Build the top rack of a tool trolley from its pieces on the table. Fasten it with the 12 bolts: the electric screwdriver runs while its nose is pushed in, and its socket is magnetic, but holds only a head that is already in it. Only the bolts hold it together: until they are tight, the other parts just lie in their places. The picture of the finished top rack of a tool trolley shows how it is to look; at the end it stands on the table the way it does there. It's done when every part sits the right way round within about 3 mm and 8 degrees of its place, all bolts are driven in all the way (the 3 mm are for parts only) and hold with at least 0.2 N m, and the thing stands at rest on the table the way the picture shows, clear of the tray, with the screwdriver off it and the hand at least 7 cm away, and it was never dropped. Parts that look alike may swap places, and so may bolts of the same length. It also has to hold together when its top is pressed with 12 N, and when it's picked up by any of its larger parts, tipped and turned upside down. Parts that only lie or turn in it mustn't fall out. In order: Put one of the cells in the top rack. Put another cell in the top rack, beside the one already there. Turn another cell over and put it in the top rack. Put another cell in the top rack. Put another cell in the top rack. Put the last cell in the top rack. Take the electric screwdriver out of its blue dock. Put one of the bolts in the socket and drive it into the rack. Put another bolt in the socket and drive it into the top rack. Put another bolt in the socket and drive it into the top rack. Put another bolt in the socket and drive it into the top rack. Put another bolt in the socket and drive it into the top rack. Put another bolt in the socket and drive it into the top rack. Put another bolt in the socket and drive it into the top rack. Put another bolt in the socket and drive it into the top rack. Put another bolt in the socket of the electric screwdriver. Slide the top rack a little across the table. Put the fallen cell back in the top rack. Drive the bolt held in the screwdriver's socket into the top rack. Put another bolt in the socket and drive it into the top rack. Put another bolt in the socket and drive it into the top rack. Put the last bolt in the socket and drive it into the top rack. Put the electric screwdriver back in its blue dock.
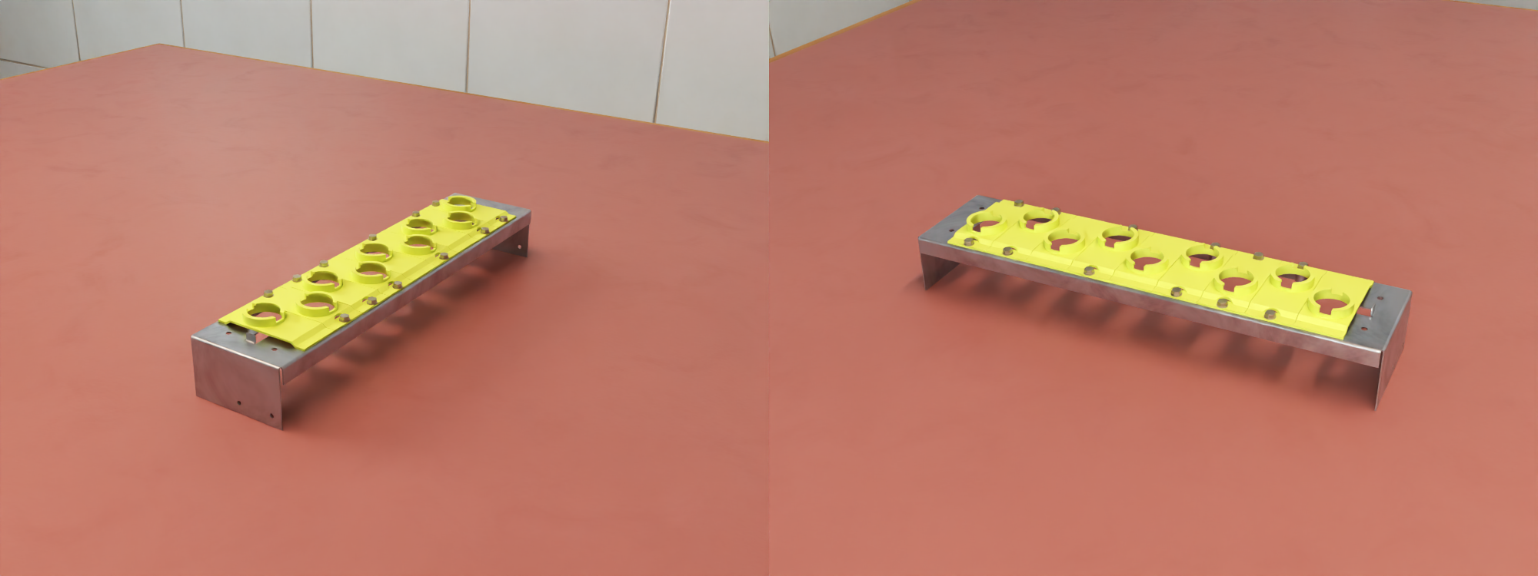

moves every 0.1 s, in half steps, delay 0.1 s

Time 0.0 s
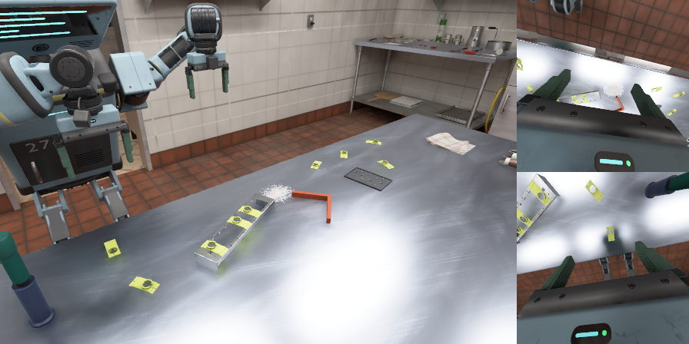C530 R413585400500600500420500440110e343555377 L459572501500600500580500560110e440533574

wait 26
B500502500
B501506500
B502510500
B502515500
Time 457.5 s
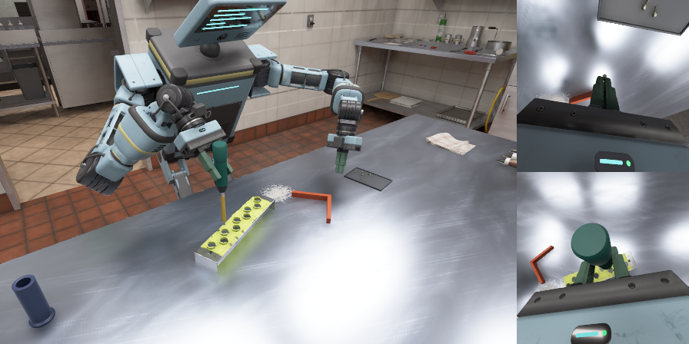C530 R479595409554570453435500424029e392607433 L568638488488592462564478427002e581582586

R500498500 L432494450477554480500
L429490448476556479500
L426488448475558476500
L427488447474556473500
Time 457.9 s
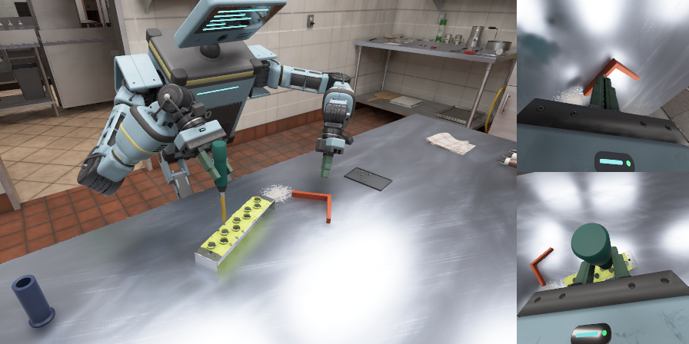C530 R479595409554570453433501425029e392608433 L553636477483587453523457413002e580584578

L427490447473554472500e492504451
L427490447471554471500
L427490447471552468500
L426490448472550467500
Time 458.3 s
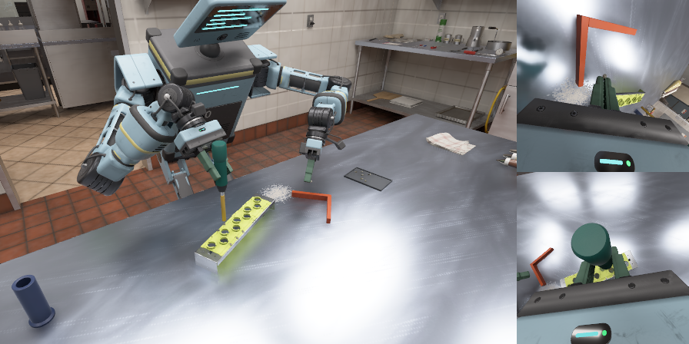C530 R479595409554570453434501425029e392608433 L537634465479580444476440424002e579585567

L426488446472550467500
L426488446470550466500
L426490448468548464500e477496441
L426490448468546464500
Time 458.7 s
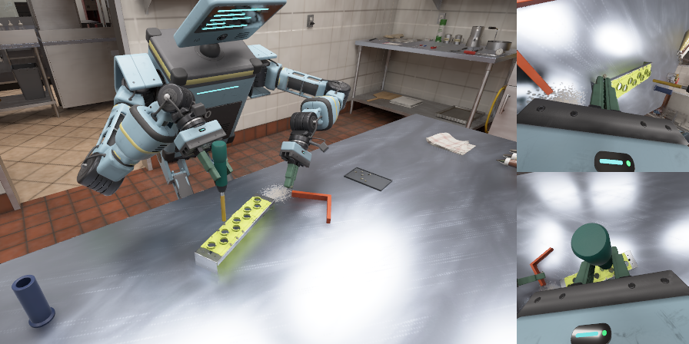C530 R479595409554570453433501425029e392608433 L520631453475573436435438455002e574587554

L426488446468546462500
L426488446467544459500
L426488448467542459500
L426490448467540459500
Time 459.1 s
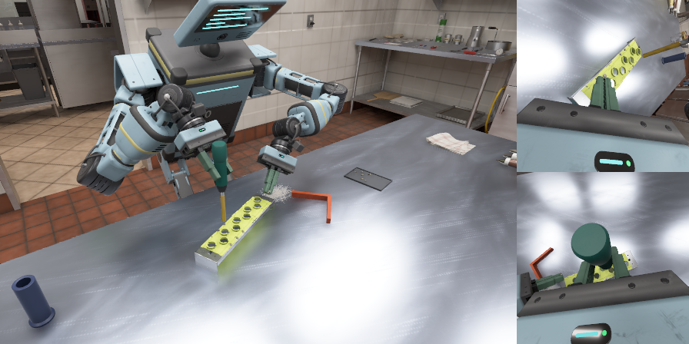C530 R479595409554570453433501425029e392608433 L504629441471564429410456496002e568586540

L429492448466538461500
L433496448470532463500
L444506451477524470500
L456518454484516480500
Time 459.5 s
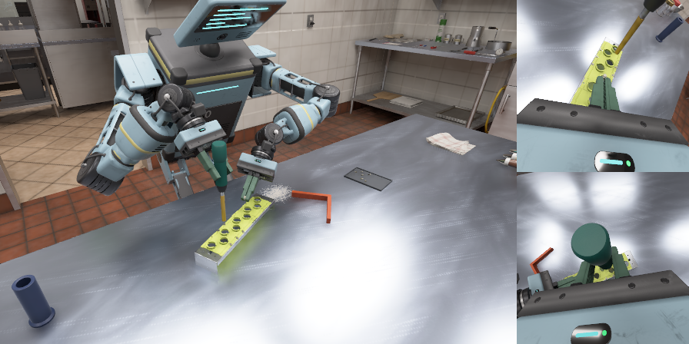C530 R479595409554570453433501425029e392608433 L488627429468555423406488531002e558585527

L470526456492510490500
L477532458
L483528460498500499500
L486520464
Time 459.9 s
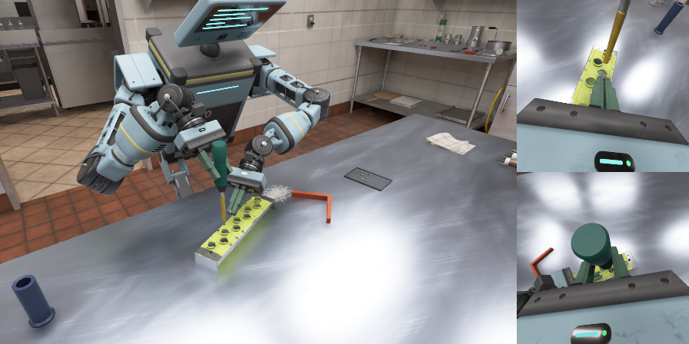C530 R479595409554570453434501425029e392608433 L480633419466553422408500539002e548586519

L490514472
L492512480
L494510487
L499508494
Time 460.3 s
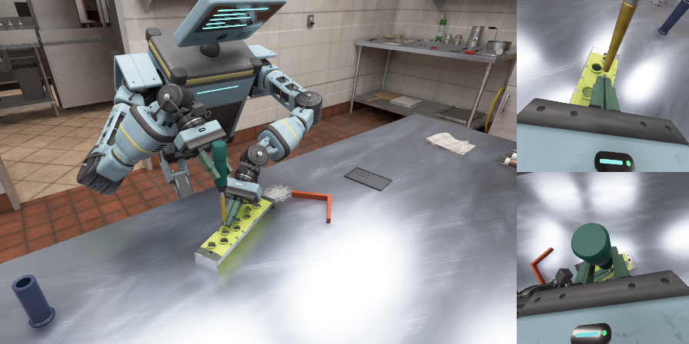C530 R479595409554570453434501425029e392608433 L477636413467552421408500539002e542588515

L500510500
L500508500
hold
hold
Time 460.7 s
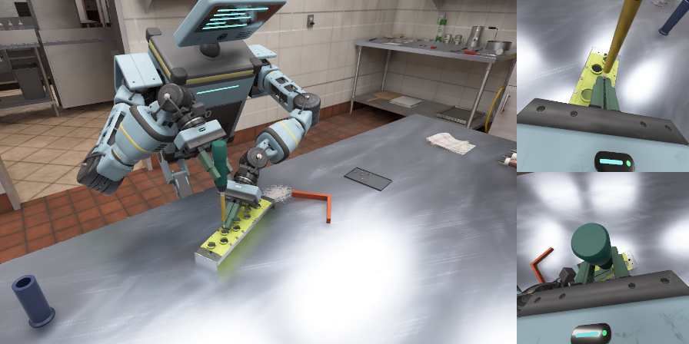C530 R479595410554570453434501425029e392608433 L477637412467551421408500539002e541589514

hold
L500508500
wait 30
R500500500
R498504499
R498510499
R499512497
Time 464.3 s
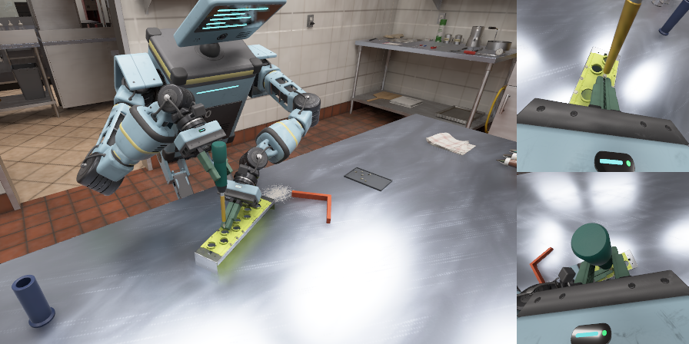C530 R479595409554570453434501425029e392608433 L477637412467551421408500539002e541589514

R499512497
R498510499
hold
R500500500
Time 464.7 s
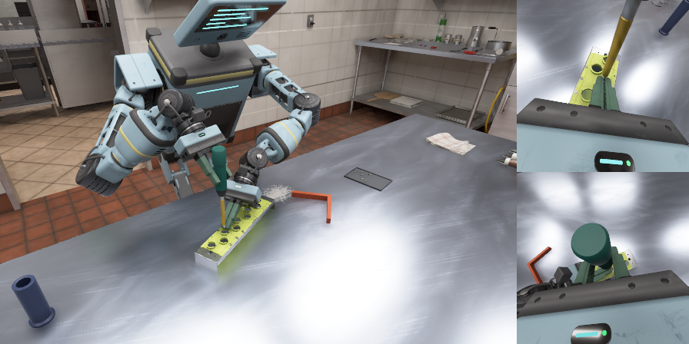C530 R479598409554570453434501425029e390609434 L477637412467552421408500539002e541589514

R500500500
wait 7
R500500500
hold
R500502500
hold
R501502498
R502502497
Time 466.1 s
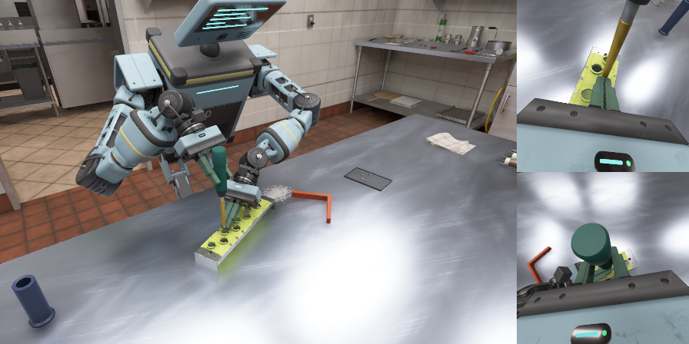C530 R479598409554570453434501425029e390609434 L477637412467552421408500539002e541589514

R501502498
R502502501
hold
R499502502
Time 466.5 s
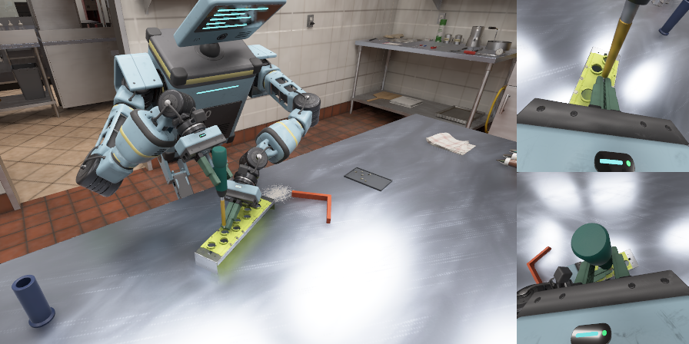C530 R479598409554570452433500425029e390609434 L477637412467552421408500539002e541589514

R498500499
hold
R499502497
R499500497
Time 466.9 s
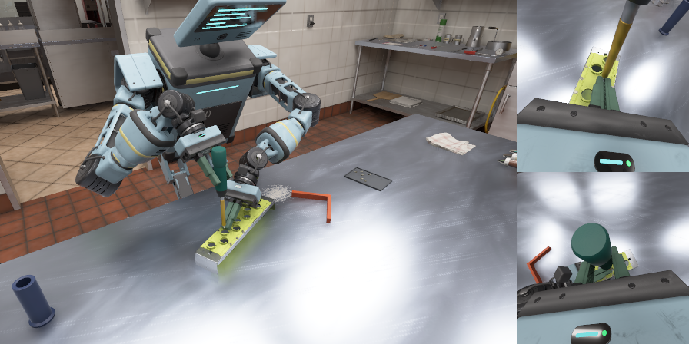C530 R479598409554570453434501425029e390610434 L477637412467552421408500539002e541589514

R501500498500488500500
R503500502499472502500
R503500502500466500500
R501502503500464500500
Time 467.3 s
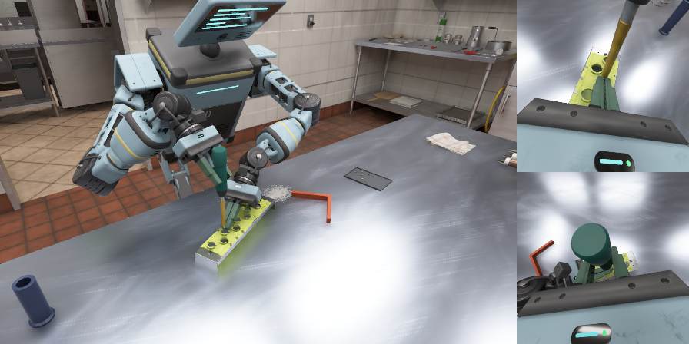C530 R479598410560570460444500417029e388609435 L477637412467552421408500539002e541589514

R501500503500464500500
R501500503500466500500
R502500504499466502500
R502502504499464502500
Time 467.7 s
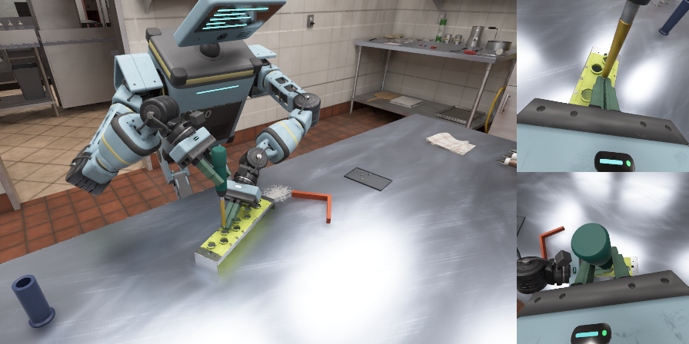C530 R480598410568570478469500405029e383609435 L477637412467552421408500539002e541589514

R501500503500464500500
R499500502502466501500
R499500502502466501500
R501500503500466500500
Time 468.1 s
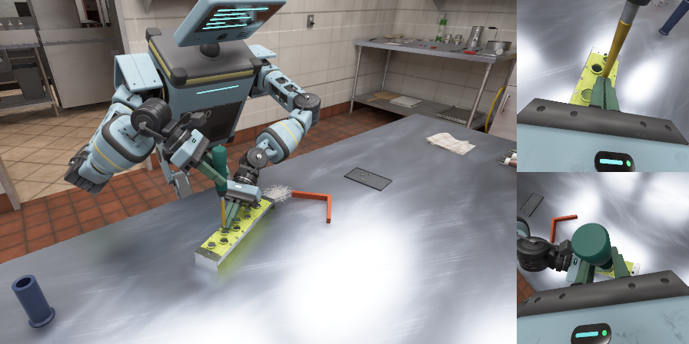C530 R480598411572570497496500400029e383607434 L477637412467552421408500539002e541589514

R501502503500466500500
R499500502500464500500
R498500503500464500500
R498500503500466500500
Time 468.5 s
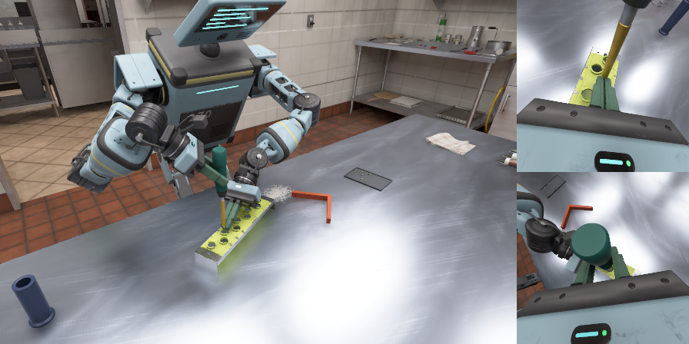C530 R480599412570570517523500403029e386606433 L477637412467551421408500539001e541589514

R498500503500466500500
R499500502500466500500
R499502502500464500500
R499502502500466500500
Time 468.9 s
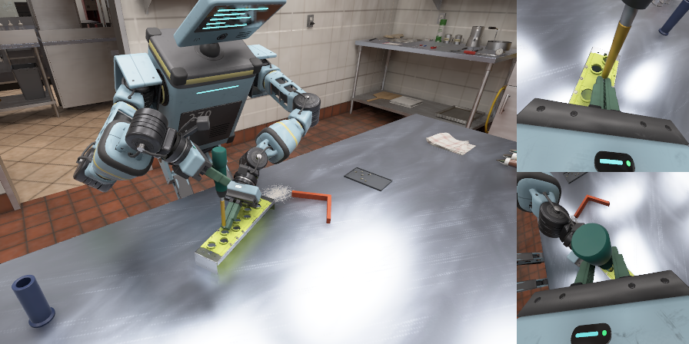C530 R479599413563570534548500412029e391604431 L477637412467551421408500539001e541589514

R499502502500478500500
hold
R500500500500506500500
R501502498500512500500
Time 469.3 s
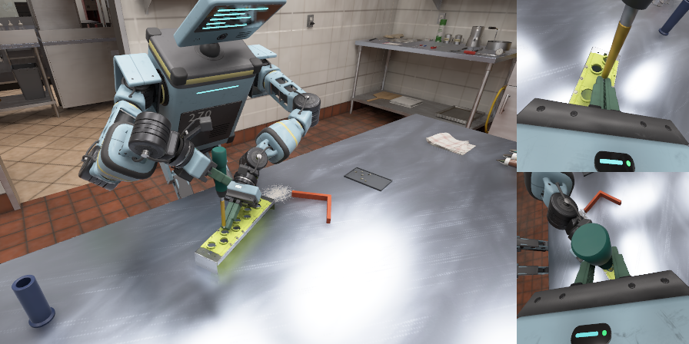C530 R479599413558570542559500419029e396601430 L477637412467552421408500539001e541589514

R501502498500512500500
R501500498500510500500
hold
R499500497500502500500
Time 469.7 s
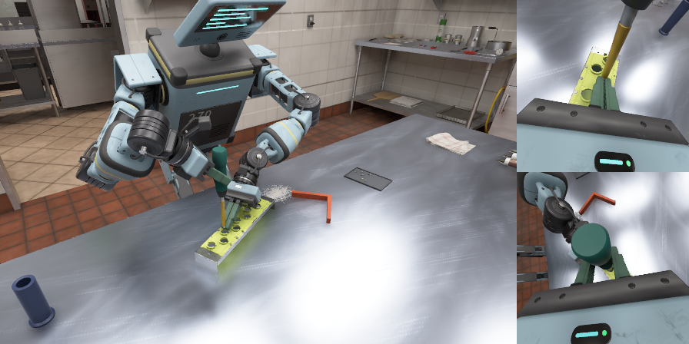C530 R479599413561570537552500415029e394603431 L477637412467552421408500539001e541589514

hold
hold
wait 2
Re518516505
hold
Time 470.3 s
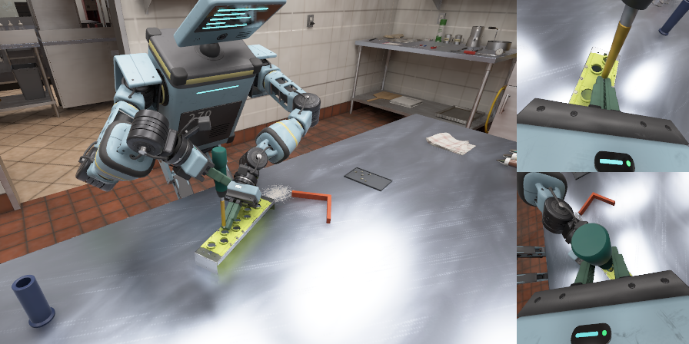C530 R479599413561570537552500414029e393603431 L477637412467552421408500539002e541589514

hold
hold
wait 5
L500506500
L500504500
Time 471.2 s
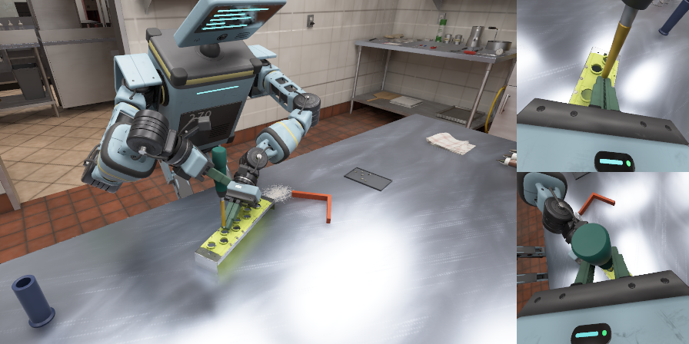C530 R479599413561570537552500414029e396605432 L477637412467552421408500539002e541589514

L500500500
hold
L500502500500500500514
L500502500500500500507
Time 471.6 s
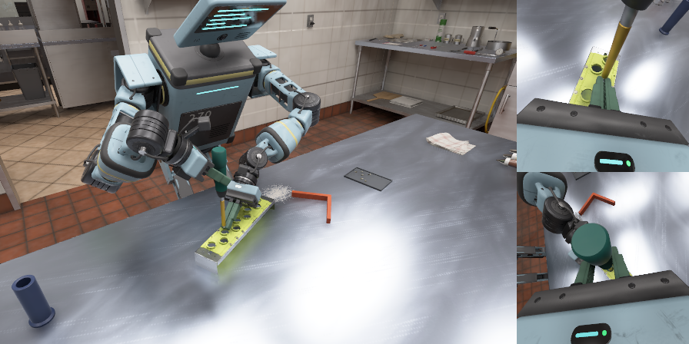C530 R479599413561570537552500414029e396605432 L477637412467552421408500539002e541588514

hold
hold
hold
R500494500
R500490500
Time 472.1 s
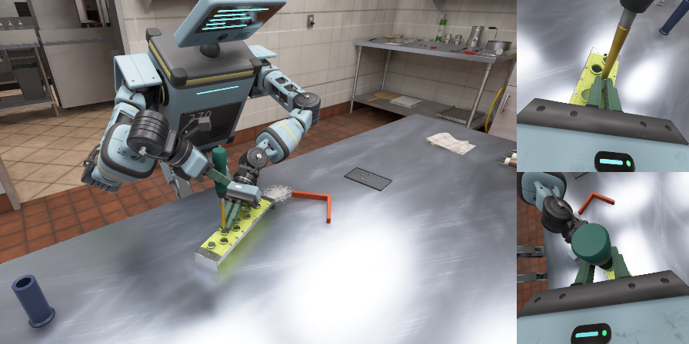C530 R479599413561570537552500414029e396605432 L477637412467552421408500539007e541588514

R498486496500502500500
R494484494502508501500
R489488491501518503500 L502504501
R484492487498534503500 L502506501
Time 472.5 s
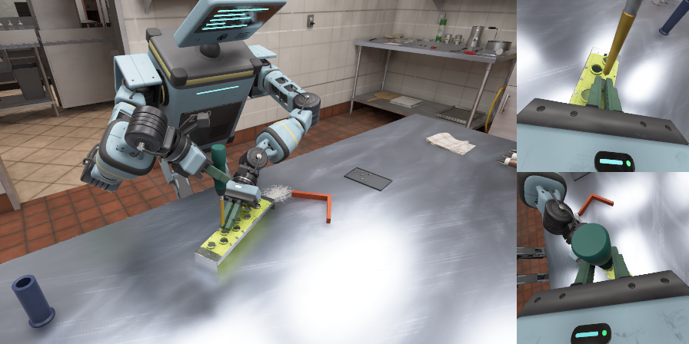C530 R479597412562570535549500413029e396604431 L477637412467552421408500539007e541589514

R478498486498550503500
R476504486500558500500 L502508501
R476508489501552496500
R482512491501540496500
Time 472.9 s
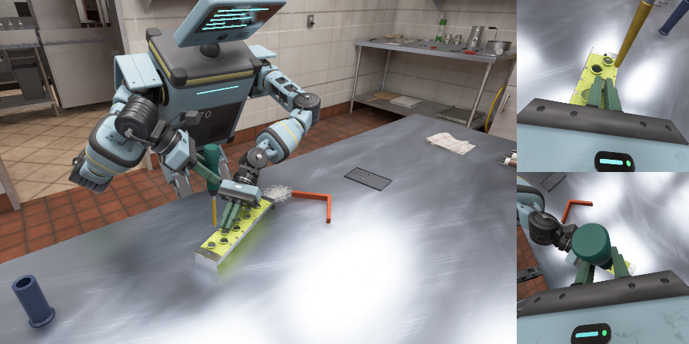C530 R474596409569572512517500401029e386606433 L477637412466552421408500539007e541589514

R490518493501524498500
R497520498501512498500
R498518499
R498512499
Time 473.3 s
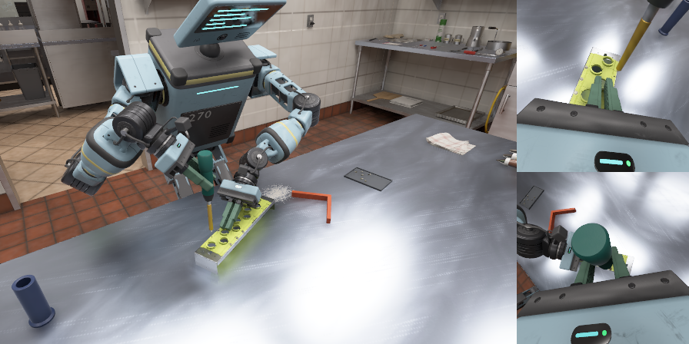C530 R472600408572570497496500400029e379610436 L477637412466551421408500539007e541589514

hold
hold
hold
hold
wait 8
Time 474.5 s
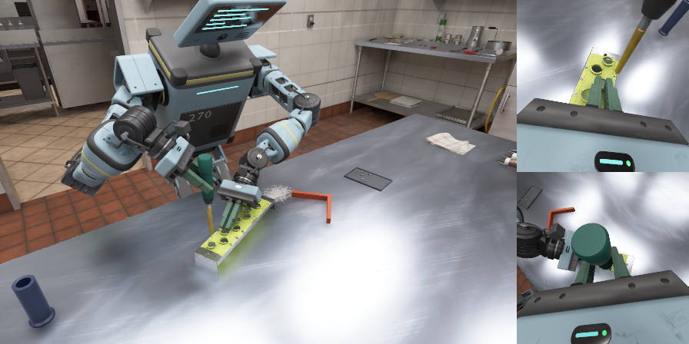C530 R472602408572570497495500400029e378611437 L477637412466551421408500539007e541589514

hold
hold
hold
hold
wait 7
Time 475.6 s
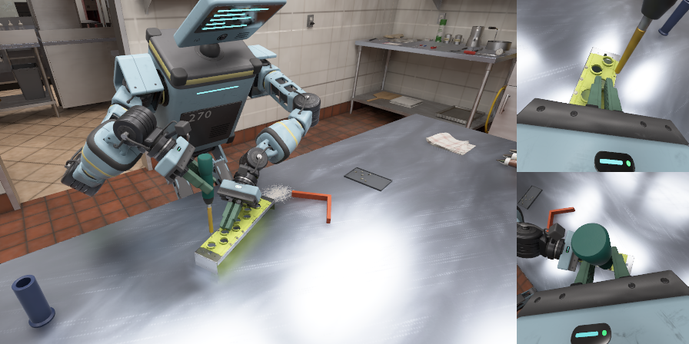C530 R472602408572570497495500400029e378611437 L477637412466551421408500539007e541589514

hold
hold
hold
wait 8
R500502500
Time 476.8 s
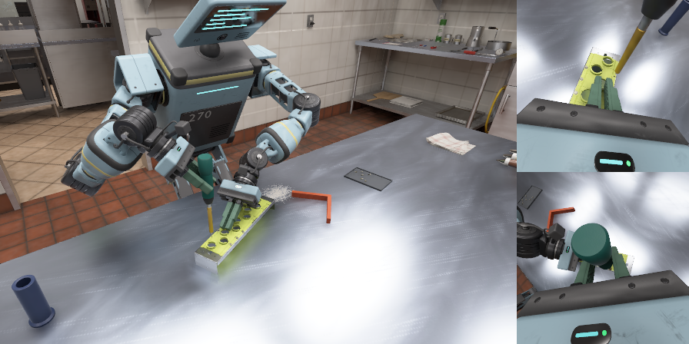C530 R472602408572570497495500400029e378611437 L477637412466551421408500539007e541589514

R500506500
R500508500
R500508500
R498506499
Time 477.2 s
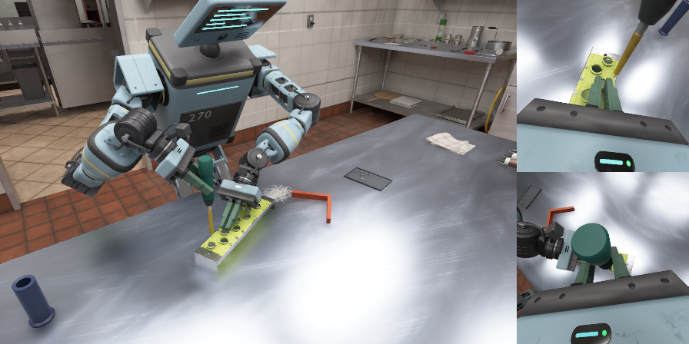C530 R472603408572570497495500400029e378611437 L477637412466551421408500539007e541589514

hold
hold
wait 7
R501500498
R501502498
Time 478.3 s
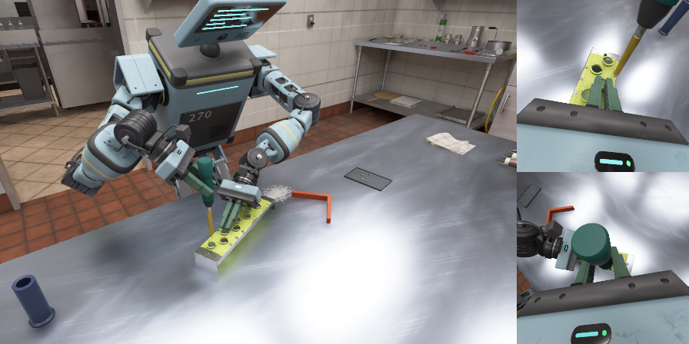C530 R472604408572570497495500400029e377612438 L477637412466551421408500539007e541589514

hold
R500502500
R501502498
hold
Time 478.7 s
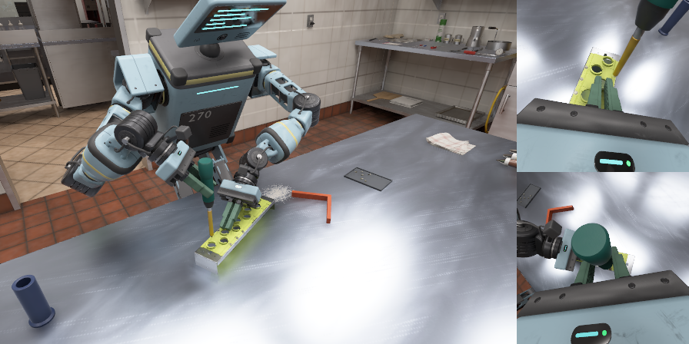C530 R472604408571570497495501400029e378612438 L477637412466551421408500539007e541589514

R502500501
hold
R499502502
R497502501
